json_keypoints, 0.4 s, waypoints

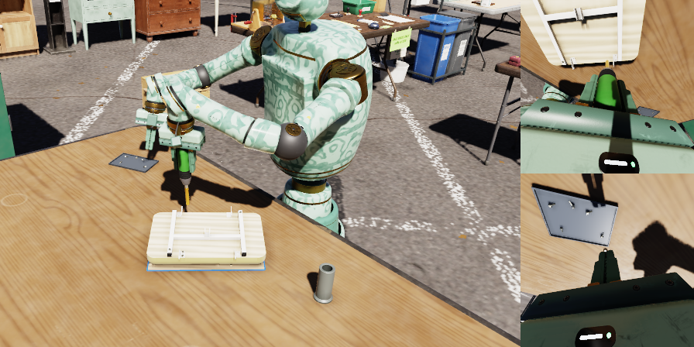R 520 -239 86, 23 19 -95, -91 40 -14, 2. L 543 181 213, -11 -13 -99, 75 -66 0, 33. Base. Camera 963 1350 849, -43 -77 -47, -89 46 6
{"right": {"points": [492.0, -261.3, 200.7, 529.6, -243.4, 87.6, 510.0, -234.7, 84.5]}, "left": {"points": [555.7, 196.3, 331.4, 562.9, 163.4, 213.1, 522.6, 198.4, 213.0]}, "base": [0.0, 0.0, 0.000]}

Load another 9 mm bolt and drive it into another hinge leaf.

{"right": {"points": [462.7, -245.5, 206.6, 508.8, -205.1, 103.0, 491.9, -211.9, 94.8]}, "left": {"points": [529.3, 114.0, 343.5, 524.0, 74.5, 228.3, 491.4, 103.1, 228.1]}, "base": [-0.1, -0.2, 0.000]}
